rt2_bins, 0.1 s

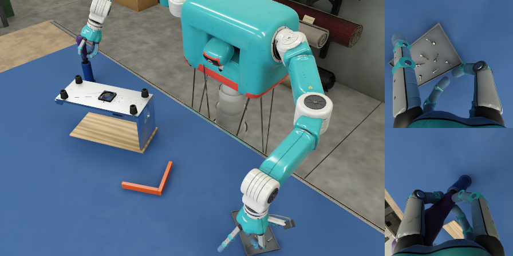R 433 -465 140, 41 -19 -89, -26 91 -31, 24, tips 0 -22 121, 16 0 118, 0 16 119, -22 0 120. L 567 535 43, 0 0 -100, 33 95 0, 10, tips 0 17 110, 90 0 114, 0 -7 110, -90 0 114. Base. Camera 1054 800 910, -53 -53 -66, -71 70 1

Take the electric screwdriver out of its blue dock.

0 128 128 138 128 128 128 236 128 128 128 128 128 128 128 128 128 128 128 128 128 128 128 128 128 128 234 128 128 128 128 128 128 128 128 128 128 128 128 128 128 128
